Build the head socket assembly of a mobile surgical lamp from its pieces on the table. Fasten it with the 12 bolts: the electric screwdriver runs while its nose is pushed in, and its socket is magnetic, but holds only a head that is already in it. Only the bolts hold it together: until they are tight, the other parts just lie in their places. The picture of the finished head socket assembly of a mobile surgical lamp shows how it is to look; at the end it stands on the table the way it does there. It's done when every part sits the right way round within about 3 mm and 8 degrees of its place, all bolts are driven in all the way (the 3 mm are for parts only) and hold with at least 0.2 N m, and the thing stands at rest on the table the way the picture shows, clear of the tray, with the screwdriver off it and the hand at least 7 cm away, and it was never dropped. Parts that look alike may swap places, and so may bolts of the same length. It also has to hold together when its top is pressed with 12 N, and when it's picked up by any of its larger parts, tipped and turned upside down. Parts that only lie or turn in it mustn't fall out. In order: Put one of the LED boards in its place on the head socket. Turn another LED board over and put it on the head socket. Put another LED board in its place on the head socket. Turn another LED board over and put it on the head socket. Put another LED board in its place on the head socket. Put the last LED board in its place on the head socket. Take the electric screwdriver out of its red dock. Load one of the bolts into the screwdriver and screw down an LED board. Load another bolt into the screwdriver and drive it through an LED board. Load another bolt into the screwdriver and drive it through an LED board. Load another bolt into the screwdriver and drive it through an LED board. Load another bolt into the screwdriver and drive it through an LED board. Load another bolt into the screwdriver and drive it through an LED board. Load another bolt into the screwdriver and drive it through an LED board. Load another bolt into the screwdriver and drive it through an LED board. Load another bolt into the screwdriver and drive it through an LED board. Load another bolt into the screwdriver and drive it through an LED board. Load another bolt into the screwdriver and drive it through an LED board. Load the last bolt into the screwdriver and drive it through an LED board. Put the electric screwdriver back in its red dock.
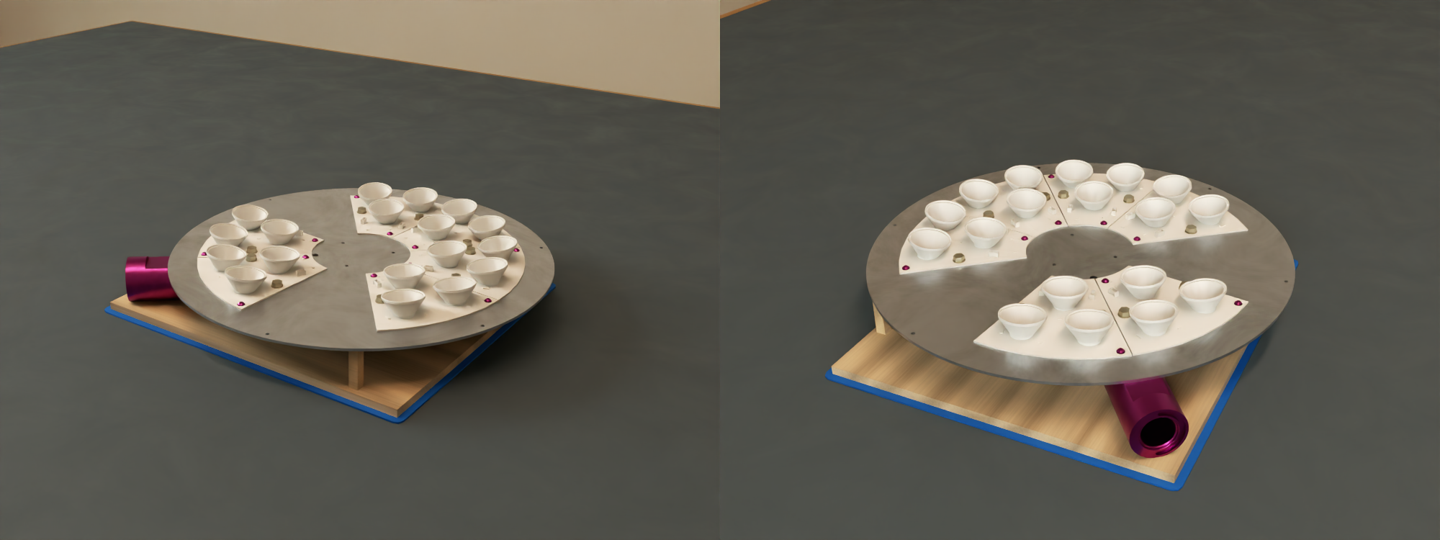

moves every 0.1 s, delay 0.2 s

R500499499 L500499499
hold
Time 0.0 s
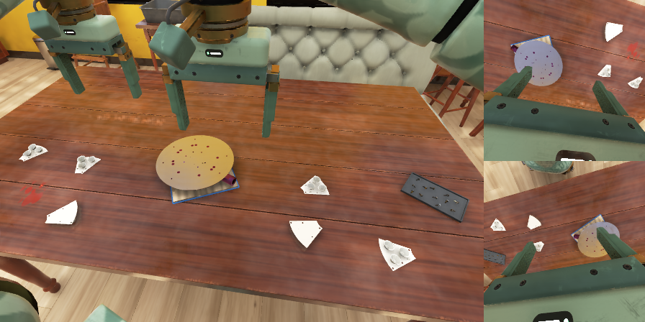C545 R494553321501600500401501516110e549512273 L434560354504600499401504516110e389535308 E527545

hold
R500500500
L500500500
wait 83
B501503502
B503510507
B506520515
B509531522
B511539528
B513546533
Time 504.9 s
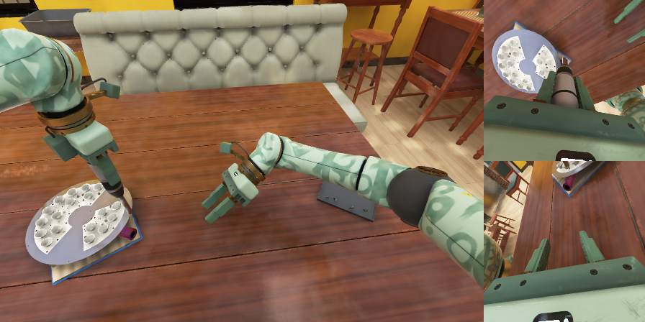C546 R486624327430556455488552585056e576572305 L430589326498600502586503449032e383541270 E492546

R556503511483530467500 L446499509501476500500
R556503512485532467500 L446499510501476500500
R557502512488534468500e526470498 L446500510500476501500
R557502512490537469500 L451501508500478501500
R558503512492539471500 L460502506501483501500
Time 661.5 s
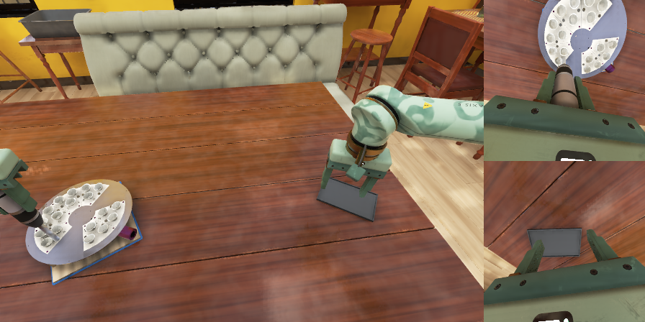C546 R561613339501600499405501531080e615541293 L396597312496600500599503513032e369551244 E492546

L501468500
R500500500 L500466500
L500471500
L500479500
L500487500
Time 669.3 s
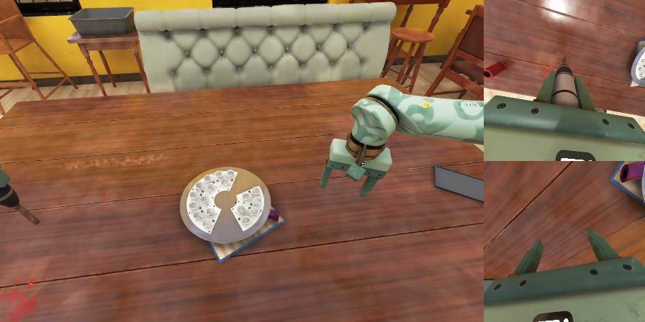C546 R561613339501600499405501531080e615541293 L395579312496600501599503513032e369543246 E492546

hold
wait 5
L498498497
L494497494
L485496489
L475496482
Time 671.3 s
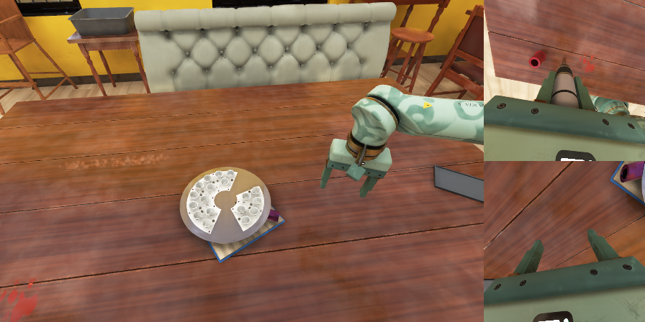C546 R561613339501600499405501531080e615541293 L356578285497600501599503513032e364537213 E492546

L471498478
L481498486
L490499492
L496499497
hold
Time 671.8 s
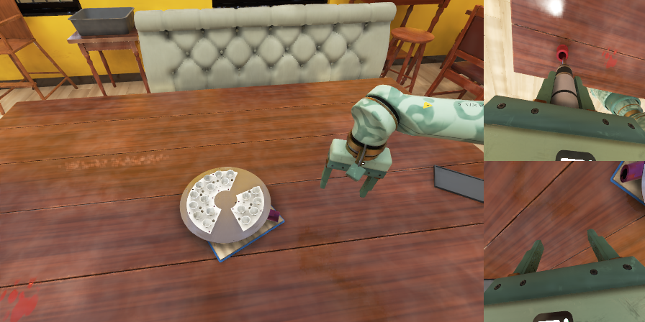C546 R561613339501600499405501531080e615541293 L338578272497600501599503513032e365534204 E492546

hold
hold
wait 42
L500501500
L500503501
L501509502
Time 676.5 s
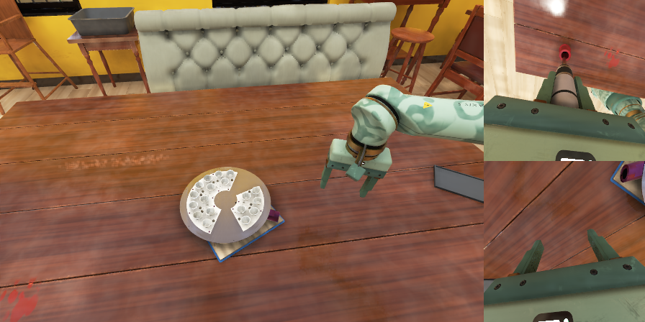C546 R561613339501600499405501531080e615541293 L337578271496600501599503513032e365534204 E492546

L501514502
L500520501
L500523500
L500526500
L500526499
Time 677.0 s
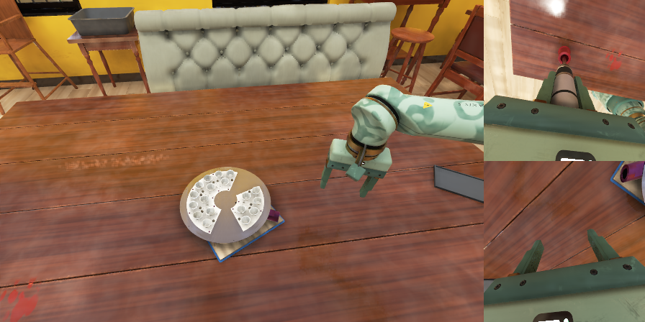C546 R561613339501600499405501531080e615541293 L337585272497600501599503513032e365534204 E492546

L501524499
L501520499
L501516500
L501512500
L500507500
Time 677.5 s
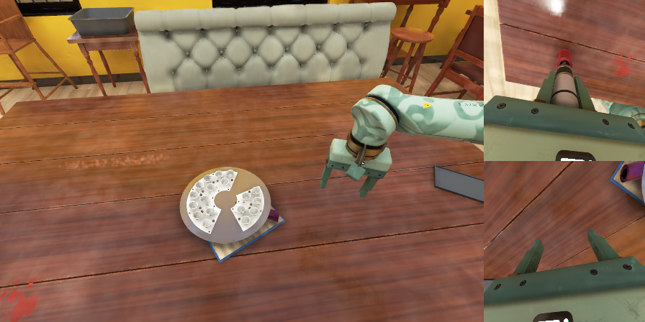C546 R561613339501600499405501531080e615541293 L337599272497600501599503513032e365535204 E492546

L500504499
L501502499
L501501499
hold
L500499500
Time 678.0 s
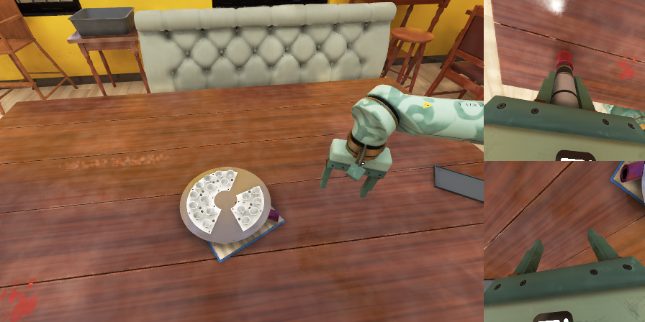C546 R561613339501600499405501531080e615541293 L337604272496600501599503513032e365536205 E492546

hold
hold
hold
L500500500500500500530
hold
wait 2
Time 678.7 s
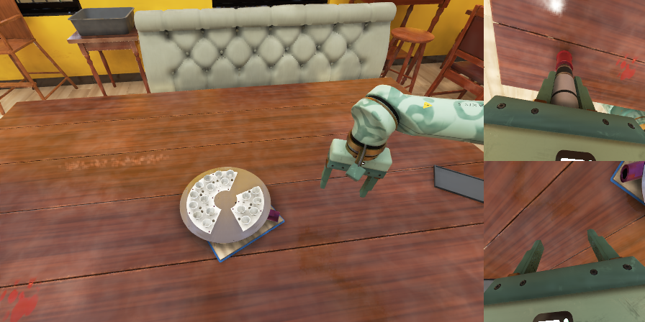C546 R561613339501600499405501531080e615541293 L337604272497600501599503513033e365536205 E492546

hold
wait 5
L500497499
L501493499
L501486499
L500478500
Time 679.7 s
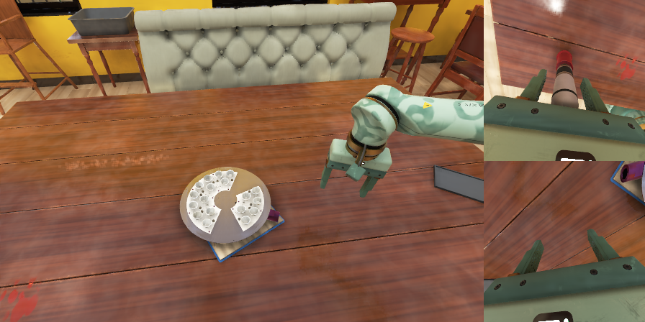C546 R561613339501600499405501531080e615541293 L337603272497600501599503513062e365536205 E492546

L500471500
L500465499e500501498
L500464499
L500468499
L500476499
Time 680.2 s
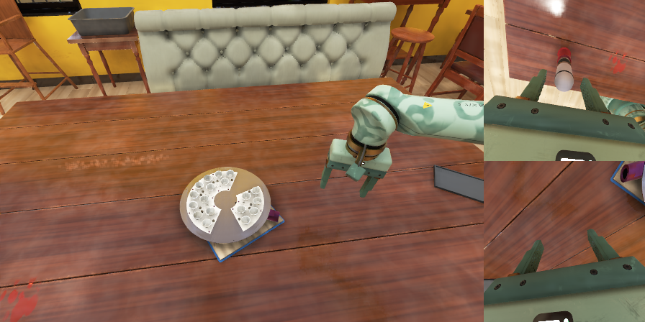C546 R561613339501600499405501531080e615541293 L337587272496600501599503513062e365535204 E492546

L500484500
L500491500
L500496500
hold
hold
